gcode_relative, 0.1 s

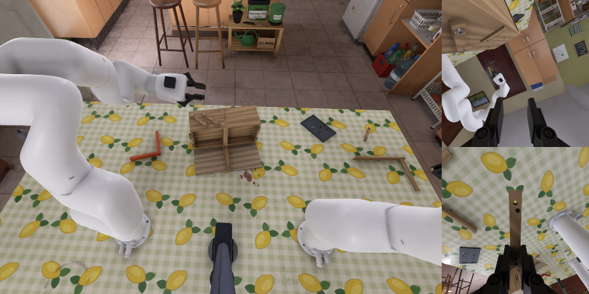R 214 -641 261, 0 36 -93, -83 52 20, 12. L 504 111 272, -1 -99 -15, 90 -7 43, 33. Camera -89 3 796, 55 2 -83, 4 -100 0

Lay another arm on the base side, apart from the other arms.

T1 G91 G1 X9.9 Y13.7 Z11.6 A2.0 B-1.0 C1.8 S0.0
T2 G91 G1 X1.2 Y-9.8 Z1.3 A-2.2 B-1.0 C0.0 S32.6
